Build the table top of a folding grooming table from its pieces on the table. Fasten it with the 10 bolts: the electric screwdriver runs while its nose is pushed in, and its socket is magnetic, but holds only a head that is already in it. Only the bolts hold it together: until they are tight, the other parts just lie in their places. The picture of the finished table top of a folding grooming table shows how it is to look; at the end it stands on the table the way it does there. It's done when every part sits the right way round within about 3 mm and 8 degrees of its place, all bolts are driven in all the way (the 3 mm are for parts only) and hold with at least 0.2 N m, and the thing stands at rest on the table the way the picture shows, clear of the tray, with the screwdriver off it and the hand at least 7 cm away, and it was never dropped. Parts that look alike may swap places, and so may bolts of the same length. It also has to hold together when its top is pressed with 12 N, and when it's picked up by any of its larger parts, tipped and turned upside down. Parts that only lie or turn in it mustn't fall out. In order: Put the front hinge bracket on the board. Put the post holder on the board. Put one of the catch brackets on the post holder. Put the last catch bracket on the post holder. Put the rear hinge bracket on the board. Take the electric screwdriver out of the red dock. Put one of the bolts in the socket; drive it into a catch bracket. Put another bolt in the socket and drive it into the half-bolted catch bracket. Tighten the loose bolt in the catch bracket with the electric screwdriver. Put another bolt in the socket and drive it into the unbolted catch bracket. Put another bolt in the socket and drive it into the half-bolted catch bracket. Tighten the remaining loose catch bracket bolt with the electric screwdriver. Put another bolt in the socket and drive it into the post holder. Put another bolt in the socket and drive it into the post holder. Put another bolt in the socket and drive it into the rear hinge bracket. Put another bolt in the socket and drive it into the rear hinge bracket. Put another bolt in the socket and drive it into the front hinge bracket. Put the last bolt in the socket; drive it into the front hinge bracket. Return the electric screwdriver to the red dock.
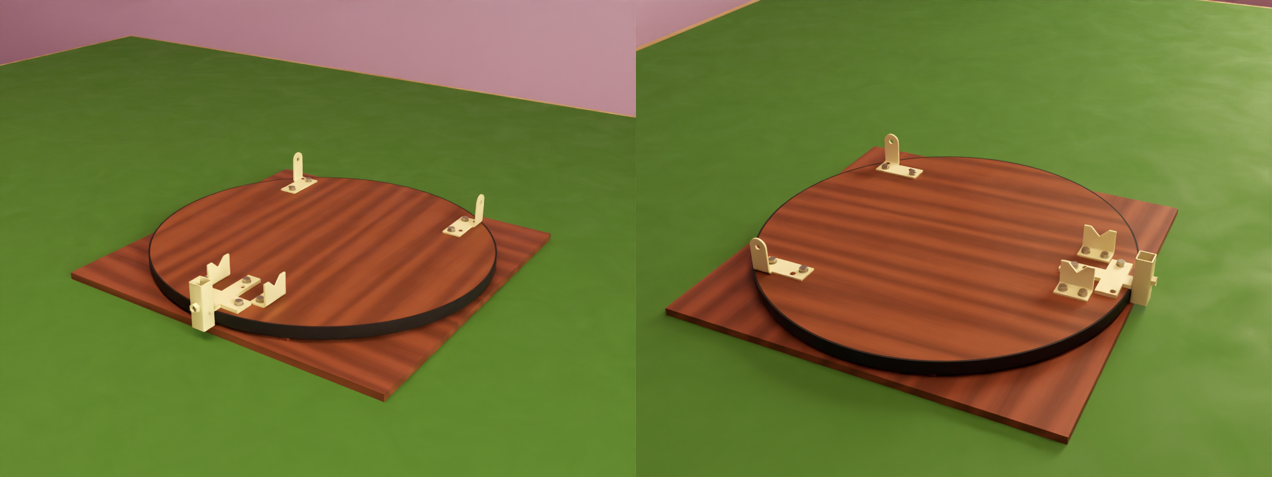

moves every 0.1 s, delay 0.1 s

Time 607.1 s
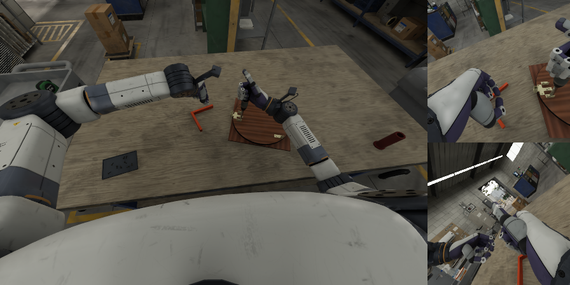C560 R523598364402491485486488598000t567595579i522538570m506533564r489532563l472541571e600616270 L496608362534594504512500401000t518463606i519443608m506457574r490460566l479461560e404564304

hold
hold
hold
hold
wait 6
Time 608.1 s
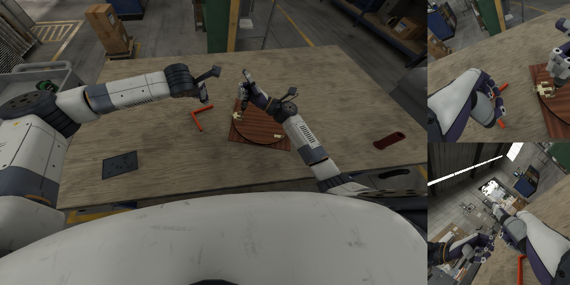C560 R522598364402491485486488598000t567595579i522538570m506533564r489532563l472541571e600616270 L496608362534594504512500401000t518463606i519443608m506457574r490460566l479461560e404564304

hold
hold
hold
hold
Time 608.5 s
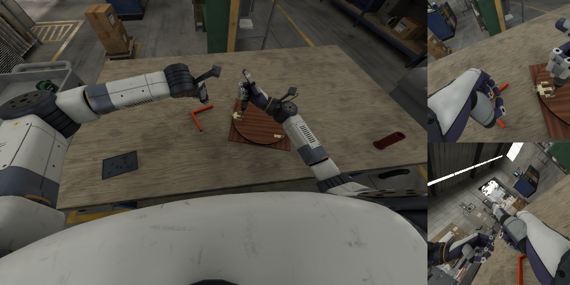C560 R523598364402491485486488598000t567595579i522538570m506533564r489532563l472541571e600616270 L496608362534594504512500401000t518463606i519443608m506457574r490460566l479461560e404564304

hold
hold
hold
hold
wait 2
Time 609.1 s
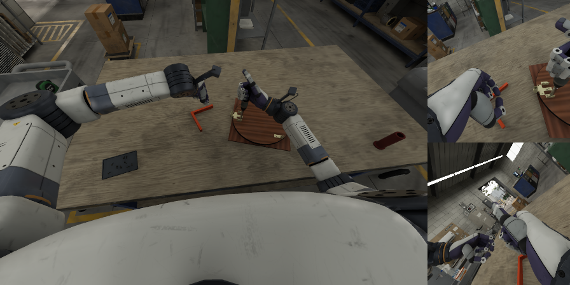C560 R523598364402491485486488598000t567595579i522538570m506533564r489532563l472541571e600616270 L496608362534594504512500401000t518463606i519443608m506457574r490460566l479461560e404564304

hold
hold
hold
hold
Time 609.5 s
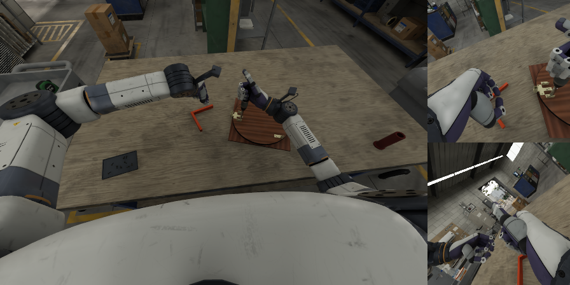C560 R522598364402491485486488598000t567595579i522538570m506533564r489532563l472541571e600616270 L496608362534594504512500401000t518463606i519443608m506457574r490460566l479461560e404564304

hold
hold
hold
hold
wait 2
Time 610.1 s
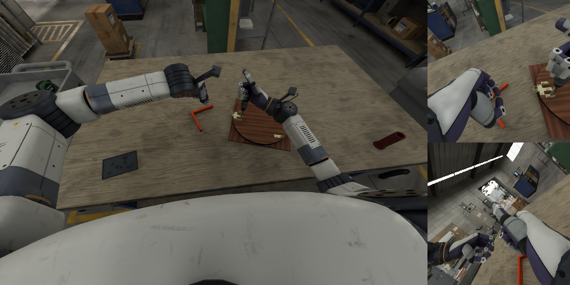C560 R523598364402491485486488598000t567595579i522538570m506533564r489532563l472541571e600616270 L496608362534594504512500401000t518463606i519443608m506457574r490460566l479461560e404564304

hold
hold
hold
hold
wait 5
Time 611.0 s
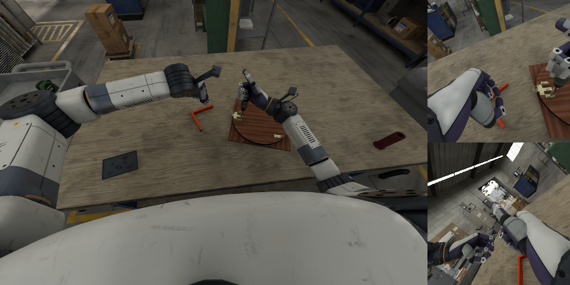C560 R523598364402491485486488598000t567595579i522538570m506533564r489532563l472541571e600616270 L496608362534594504512500401000t518463606i519443608m506457574r490460566l479461560e404564304

hold
hold
hold
hold
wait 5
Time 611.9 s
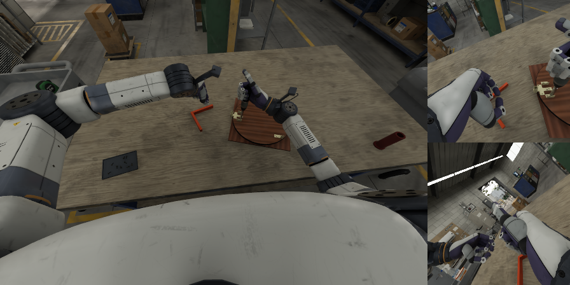C560 R522598364402491485486487598000t567595579i522538570m506533564r489532563l472541571e600616270 L496608362534594504512500401000t518463606i519443608m506457574r490460566l479461560e404564304

hold
hold
hold
hold
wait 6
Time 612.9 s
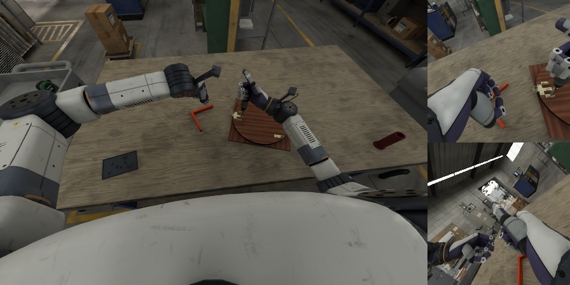C560 R523598364402491485486487598000t567595579i522538570m506533564r489532563l472541571e600616270 L496608362534594504512500401000t518463606i519443608m506457574r490460566l479461560e404564304

hold
hold
hold
hold
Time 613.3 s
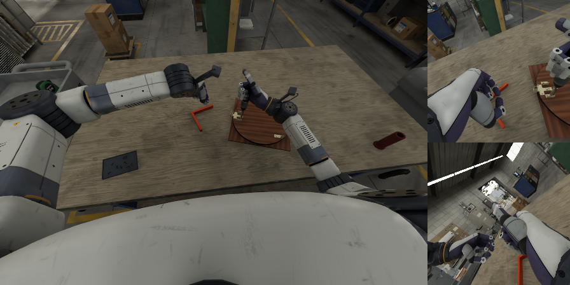C560 R522598364402491485486487598000t567595579i522538570m506533564r489532563l472541571e600616270 L496608362534594504512500401000t518463606i519443608m506457574r490460566l479461560e404564304

hold
hold
hold
hold
hold
